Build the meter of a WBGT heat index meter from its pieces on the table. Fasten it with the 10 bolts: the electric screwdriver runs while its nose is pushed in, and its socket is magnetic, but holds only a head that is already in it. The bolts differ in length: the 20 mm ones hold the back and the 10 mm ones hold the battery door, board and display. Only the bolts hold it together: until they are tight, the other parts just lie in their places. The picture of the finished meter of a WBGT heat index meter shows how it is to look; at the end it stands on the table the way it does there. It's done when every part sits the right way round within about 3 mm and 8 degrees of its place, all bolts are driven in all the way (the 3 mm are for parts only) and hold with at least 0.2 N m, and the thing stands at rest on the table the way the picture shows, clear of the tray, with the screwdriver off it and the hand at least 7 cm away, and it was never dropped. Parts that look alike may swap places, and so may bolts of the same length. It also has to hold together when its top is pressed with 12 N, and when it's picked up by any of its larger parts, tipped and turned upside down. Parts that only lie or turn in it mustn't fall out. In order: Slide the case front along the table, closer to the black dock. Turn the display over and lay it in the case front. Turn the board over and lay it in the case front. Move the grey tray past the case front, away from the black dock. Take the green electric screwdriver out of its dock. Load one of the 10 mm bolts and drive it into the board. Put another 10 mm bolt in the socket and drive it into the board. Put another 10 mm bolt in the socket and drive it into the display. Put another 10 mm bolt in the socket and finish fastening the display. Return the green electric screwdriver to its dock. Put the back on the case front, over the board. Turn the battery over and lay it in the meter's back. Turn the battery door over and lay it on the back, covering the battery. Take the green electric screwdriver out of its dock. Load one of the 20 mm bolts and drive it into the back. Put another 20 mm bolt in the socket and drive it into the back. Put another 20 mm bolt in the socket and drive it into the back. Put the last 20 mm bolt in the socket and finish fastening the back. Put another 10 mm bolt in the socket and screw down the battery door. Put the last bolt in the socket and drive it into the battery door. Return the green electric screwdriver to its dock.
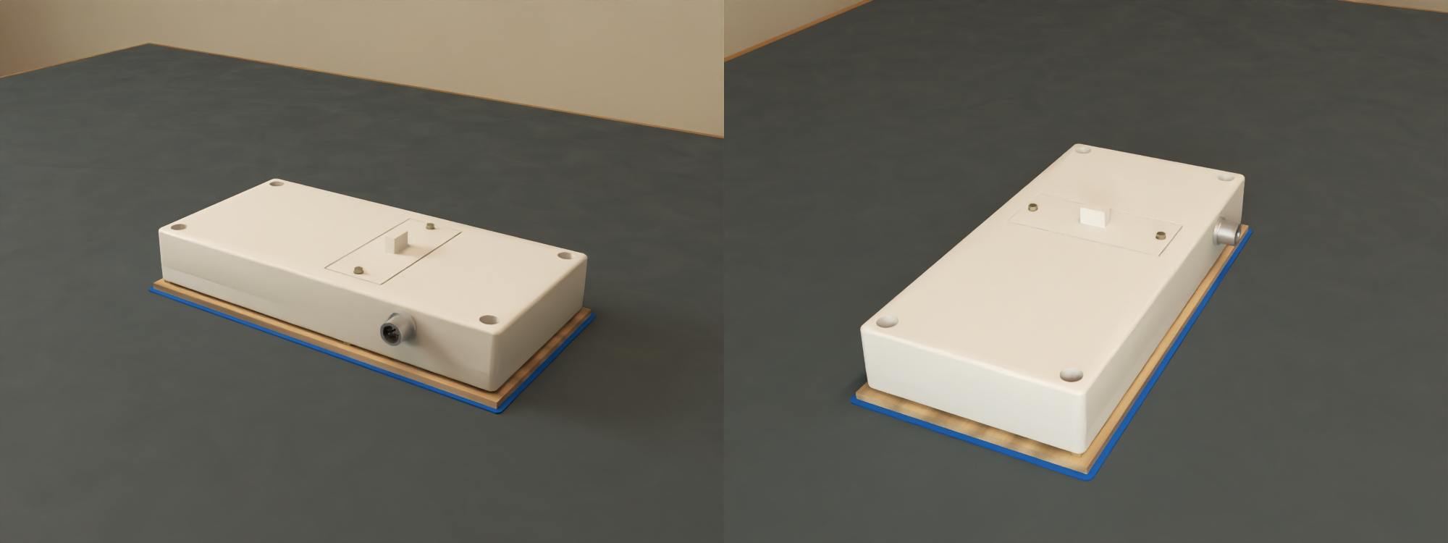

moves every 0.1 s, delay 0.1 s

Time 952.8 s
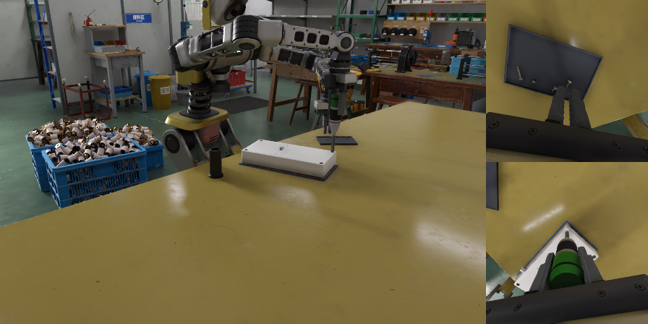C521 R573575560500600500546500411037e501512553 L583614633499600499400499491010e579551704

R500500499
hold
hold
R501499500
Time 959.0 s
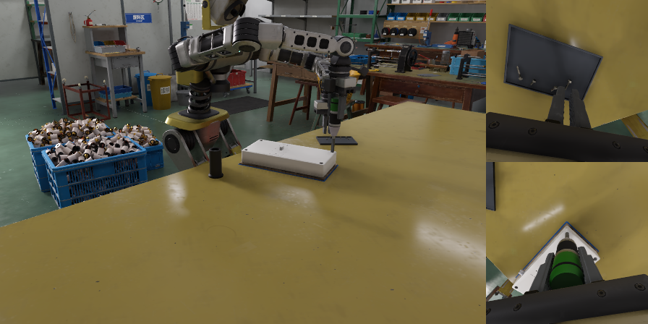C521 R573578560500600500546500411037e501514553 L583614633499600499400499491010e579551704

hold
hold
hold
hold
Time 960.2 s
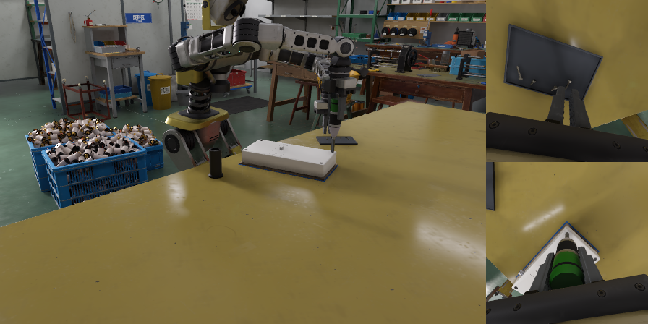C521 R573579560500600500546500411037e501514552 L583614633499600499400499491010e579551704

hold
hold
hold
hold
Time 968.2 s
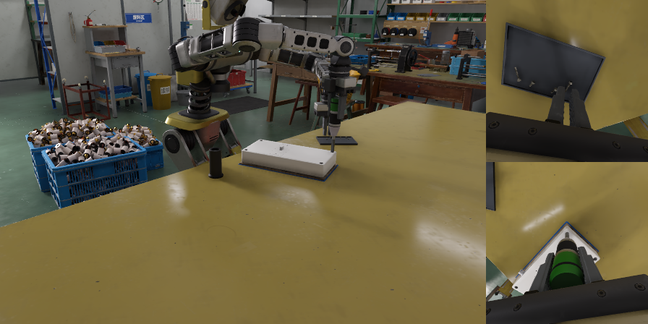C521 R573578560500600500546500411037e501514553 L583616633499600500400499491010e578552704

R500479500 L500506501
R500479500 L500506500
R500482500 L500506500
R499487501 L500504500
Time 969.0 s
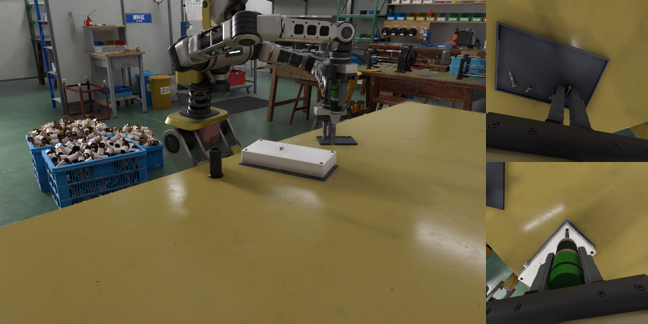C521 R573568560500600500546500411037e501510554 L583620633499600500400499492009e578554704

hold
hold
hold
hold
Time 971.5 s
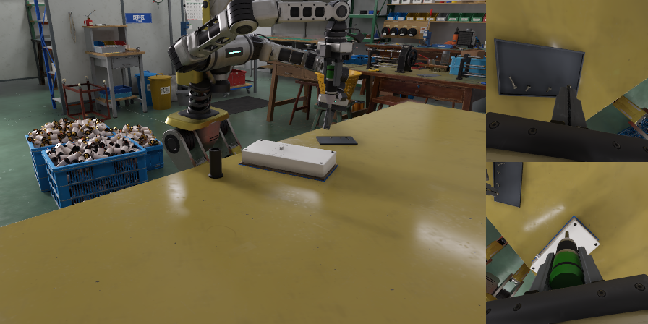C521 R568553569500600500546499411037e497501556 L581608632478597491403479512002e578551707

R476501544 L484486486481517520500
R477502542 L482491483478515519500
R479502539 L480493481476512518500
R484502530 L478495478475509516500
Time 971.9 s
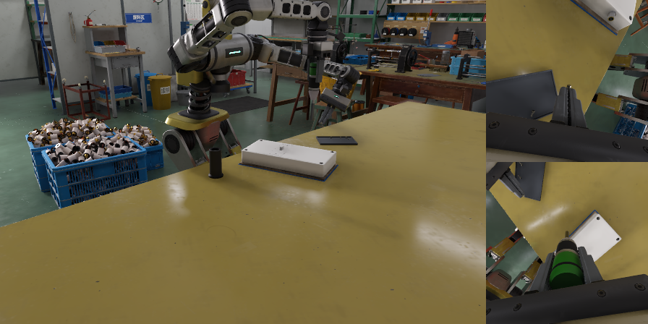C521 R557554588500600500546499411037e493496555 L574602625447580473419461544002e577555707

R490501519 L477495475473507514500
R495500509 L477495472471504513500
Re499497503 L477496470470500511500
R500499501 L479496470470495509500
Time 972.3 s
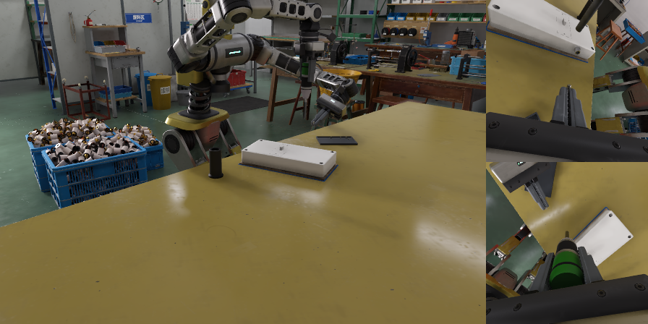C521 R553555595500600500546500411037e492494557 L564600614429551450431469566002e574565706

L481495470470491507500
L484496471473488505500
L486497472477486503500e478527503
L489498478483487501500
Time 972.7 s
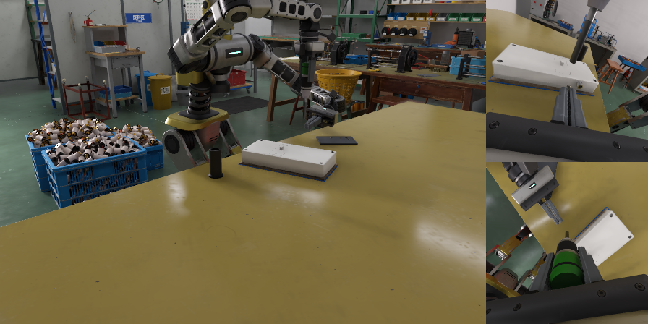C521 R554555595500600500546500411037e492493557 L556598600435518426424491564002e565579707

L493499486489491500500
L496500493495495499500
hold
L500500500
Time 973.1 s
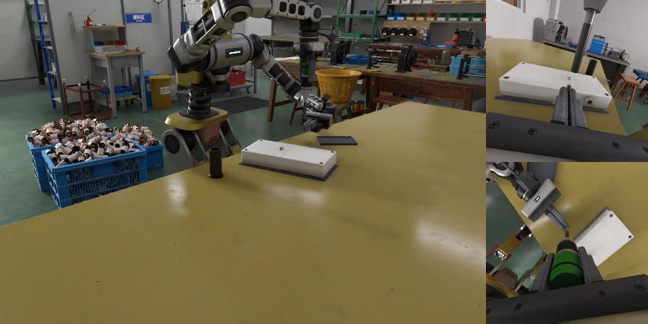C521 R554555595500600500546500411037e492493557 L554598595445507417417500555002e559586708

L500500500500500500500
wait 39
R501502500
R503506501
R503508501
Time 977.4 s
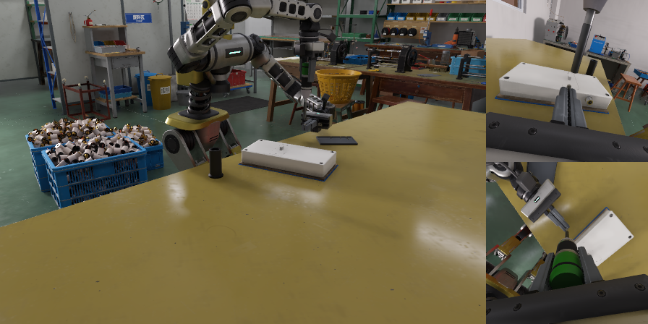C521 R554555595500600500546500411037e492493557 L554598595445507417417500555002e559586708

R502506501
R501505501
R500504500 L500499500
R499502500
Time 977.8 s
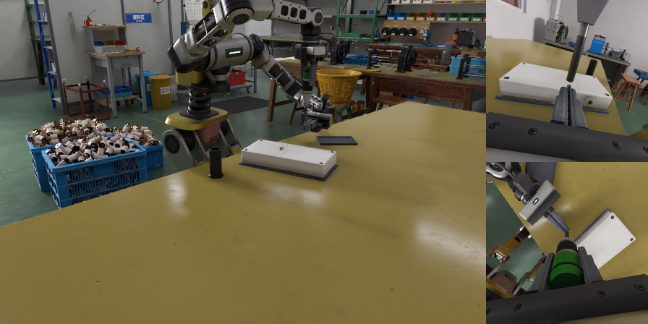C521 R555558595500600500546500411037e494495557 L554598595445507417417500555002e559586708

R499500500
R500499500
hold
hold
hold
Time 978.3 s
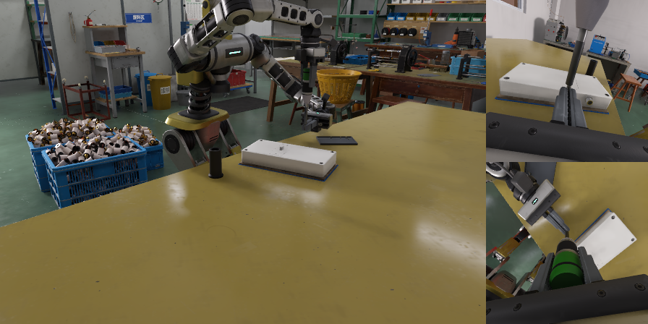C521 R555559595500600500546500411037e494495557 L554598595445507417417500555002e559586708

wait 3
R500501501
R500503501
R500505500
R500506500
R500507500
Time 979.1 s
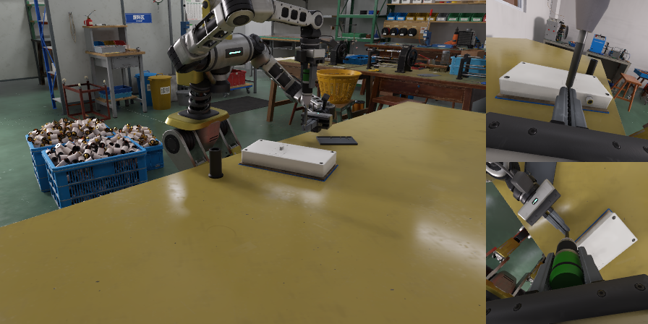C521 R555560596500600500546500411037e494495557 L554598595445508417417499555002e559586708

R500506501
hold
R500504500
hold
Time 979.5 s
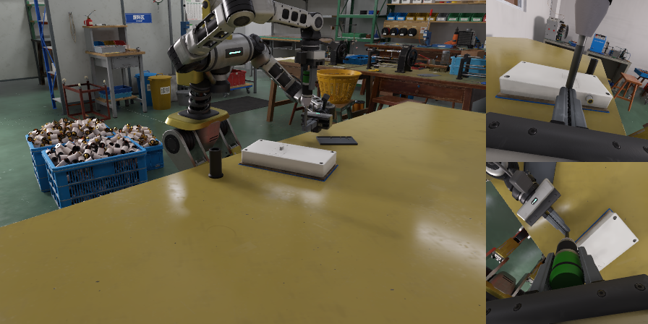C521 R555562596500600500546500411037e495496557 L554598595445508417417499555001e559586708

R499502500
R499499500
R500497500
hold
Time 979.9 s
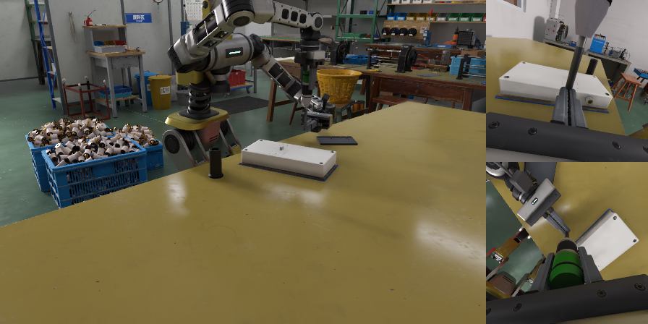C521 R555561596500600500546500411037e494496557 L554598595445507417417499555002e559586708

hold
hold
hold
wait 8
L500499500499500501500
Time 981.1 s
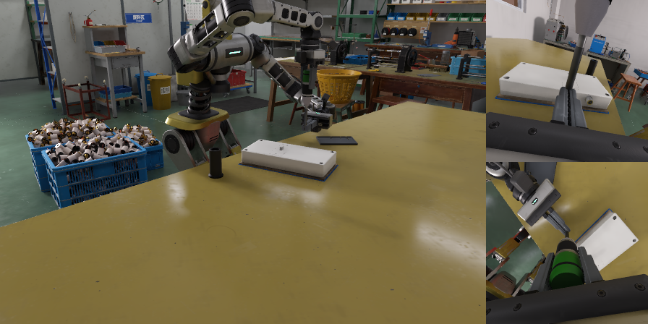C521 R555561596500600500546500411037e494496557 L554598595445507417417499555002e559586708

hold
hold
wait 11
L500500500500500500516
hold
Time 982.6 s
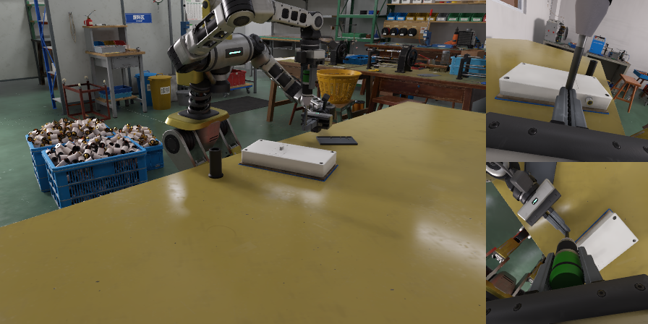C521 R555561596500600500546500411037e494496557 L554598595445506417417499555002e559586708

hold
hold
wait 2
R500495500 L502500504
R500488500 L508499511
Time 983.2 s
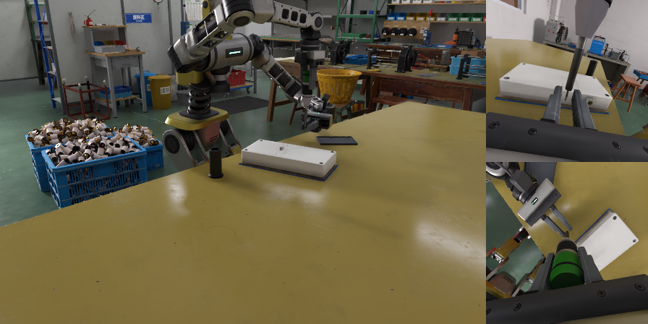C521 R555561596500600500546500411037e494496557 L554598595445506417417499555018e559586708

R499482500 L514499518500502497500
R496479500 L519500522499505489500
R488482499 L522501522499508481500
R472493497 L522502518499512476500
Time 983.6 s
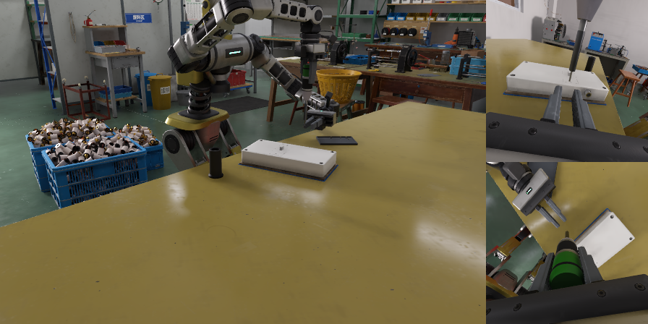C521 R554555596500600500546500411037e493494557 L559598601443510419419506558018e560583711

R458502495e469491481 L521503515499514474503
R450505494 L522503514499515473500
R448505495 L523503515499515473495
R449505495 L523504515499516473500
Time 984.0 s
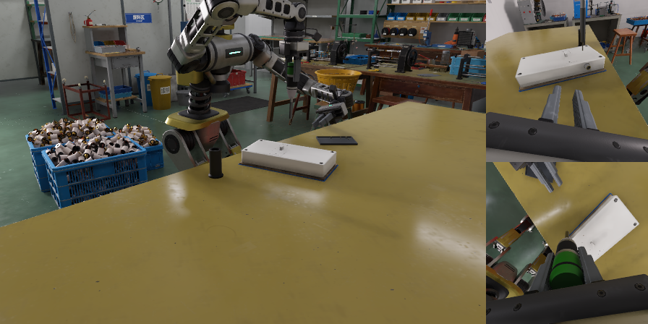C521 R538555594501600500546499411037e481490550 L569599609436532430439534572021e567576709

R453507496 L524504516500516474500
R462510496e473501488 L525504516501517474500
R473513497 L526504516501517475500
R485514498 L526504515502518475500
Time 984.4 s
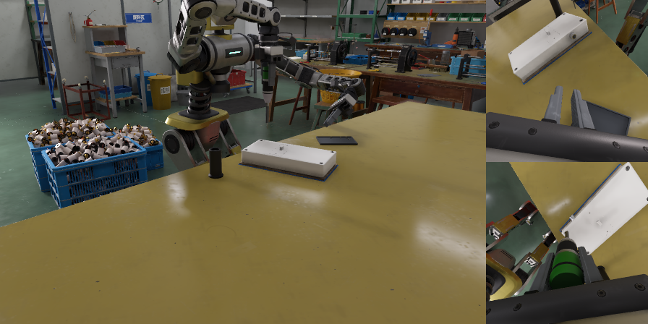C521 R518558592501600500546499411037e466490542 L580600616439558446477552582016e572568705

R494512500 L525504515503518475503
L525504515503518476500
R499500500 L525505515504519476496
L523506514506519476500
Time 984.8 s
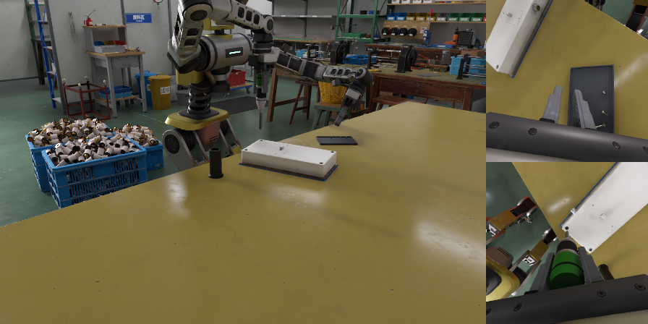C521 R514563591500600500546500411037e465492541 L591602623452580464519550585019e576562702

L521508513507519477500
L520512512508519477500
L518515511509518478496
L514518509510517480500
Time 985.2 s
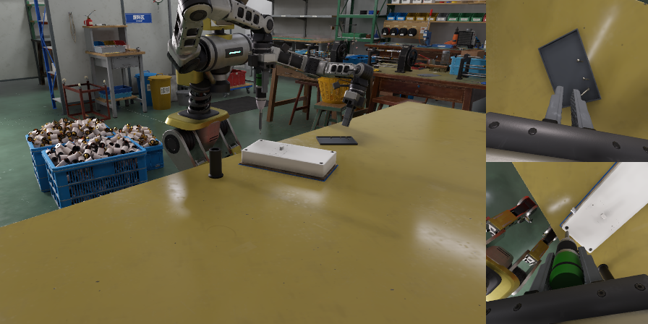C521 R514563591500600500546500411037e465492541 L601606629476596484557528577014e578557700

L510517506509514484500
L505514503507510489500
L502509501504506493500
L500504500502502497500
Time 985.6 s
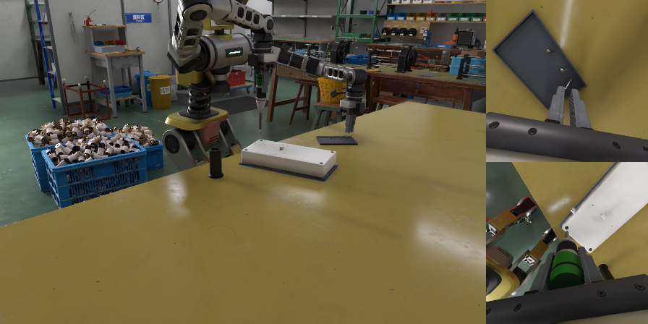C521 R514563591500600500546500411037e465492541 L606613632498600500576502565010e578557698

hold
L500500501500500500500
hold
L500500500
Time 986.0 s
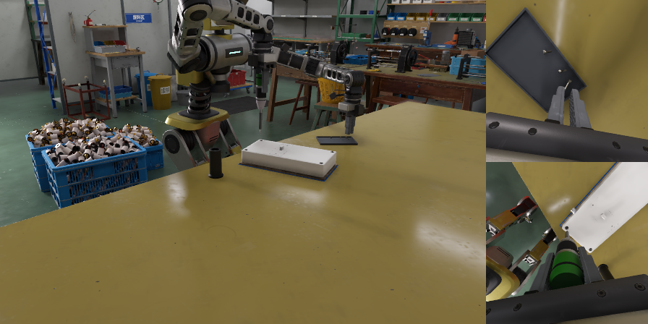C521 R514563591500600500546500411037e465492541 L606614632501600501578499563010e578557698

hold
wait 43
R501502501
R502508501
R502513501
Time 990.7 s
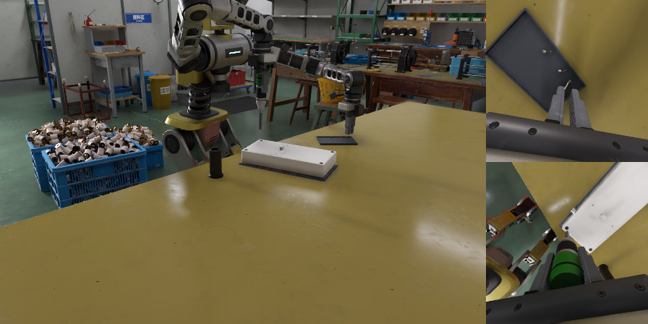C521 R514564591500600500546500411037e465492541 L606614632501600501578499563010e578557698

R501514501
R500511500
R500508500
R500505500
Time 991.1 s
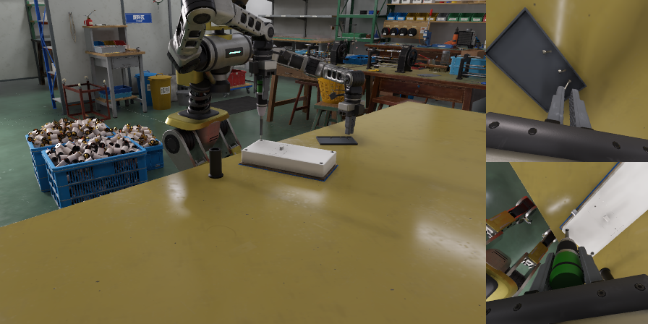C521 R515570592500600500546500411037e468494540 L606614632501600501578499563010e578557698

R500503500
R500502500
R500502500
R500501501
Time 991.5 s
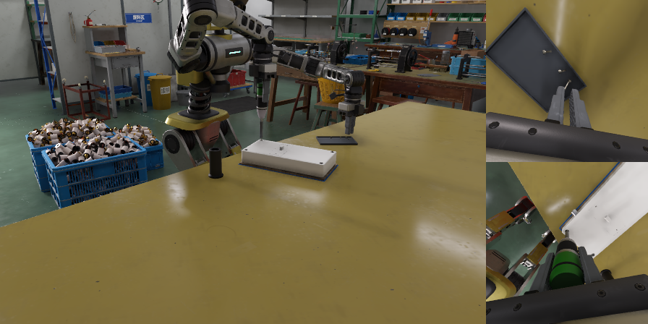C521 R515572592500600500546500411037e469495540 L606614632501600501578499563010e578557698

R500500501
R500499500
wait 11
R501500500
R501501500
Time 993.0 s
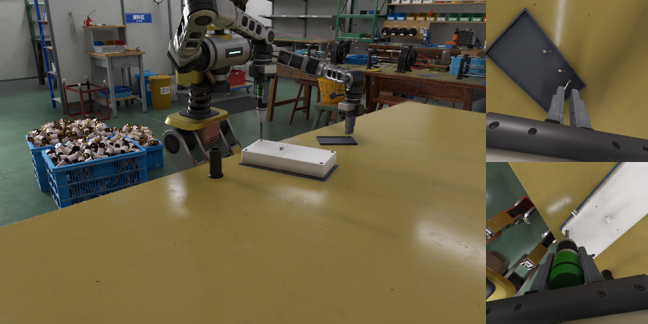C521 R515572592500600500546500411037e469495540 L606614632501600501578499563010e578557698

R500501500
R499501500
R499501500
R500501500
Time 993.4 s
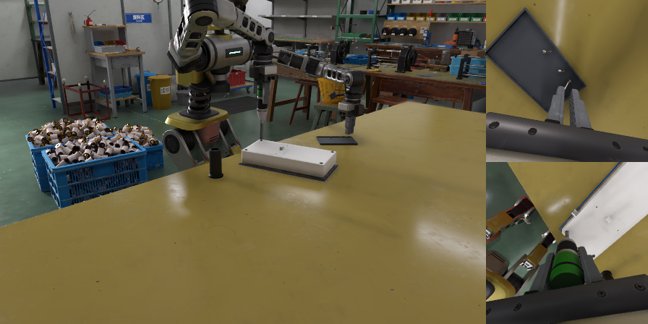C521 R515573592500600500546500411037e469495540 L606614632501600501578499563010e578557698

R500501500
hold
hold
hold
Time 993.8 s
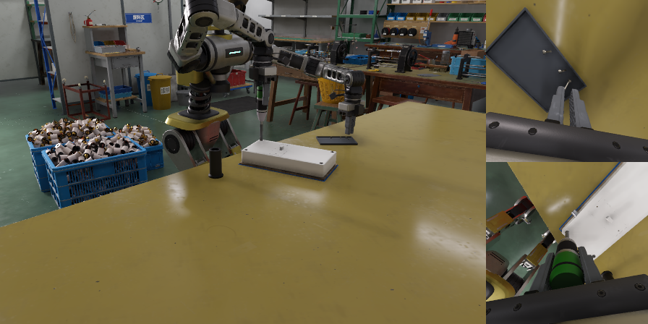C521 R515574592500600500546500411037e470496540 L606614632501600501578499563010e578557698

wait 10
R500500500
R501501501
R501502501
R500502501
R500502501
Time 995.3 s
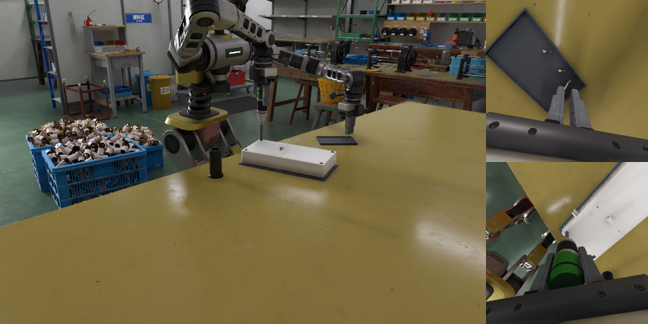C521 R515575592500600500546500411037e470496540 L606614632501600501578499563010e578557698

R499502500e499498501
hold
R500500500
hold
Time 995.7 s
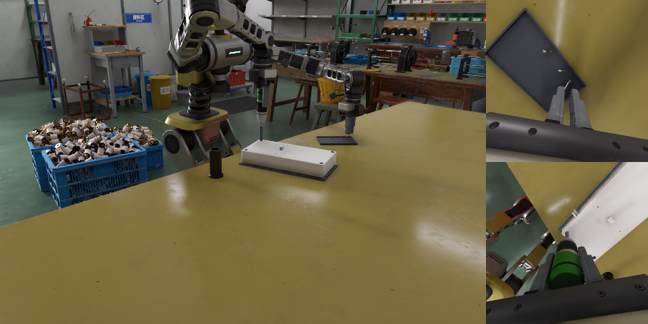C521 R515576592500600500546500411037e470495540 L606614632501600501578499563010e578557698

R501500500
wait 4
R500499500
R500500500
hold
hold
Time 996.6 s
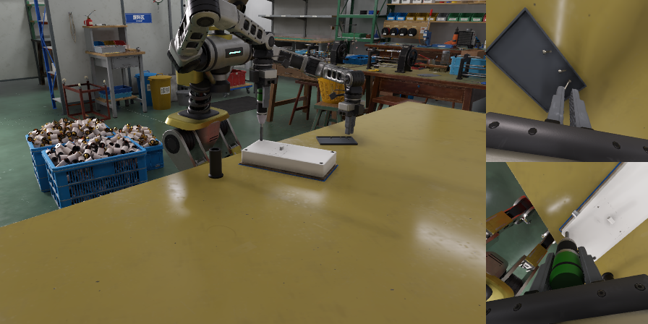C521 R515576592500600500546500411037e471496540 L606614632501600501578499563010e578557698

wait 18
R500502500
R500504500
R500506500
R500506500
hold
